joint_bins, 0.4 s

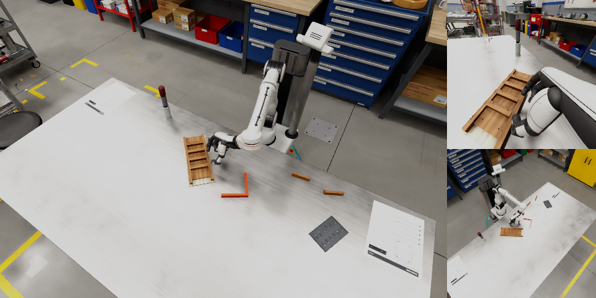R joints -12 0 107 -79 109 125, 528 -107 829, 41 -33 -85, -64 -77 -2, 40, tips 21 25 167, 21 111 172, 8 62 104, -14 58 90, -31 57 81. Torso joints 179. Base. Camera 1155 350 1847, -53 -32 -78, -52 86 0

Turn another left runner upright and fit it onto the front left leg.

81 106 153 124 137 139 143 129 112 130 128 144 129 128 128 129 128 127 130 128 128 131 128 128 128 128
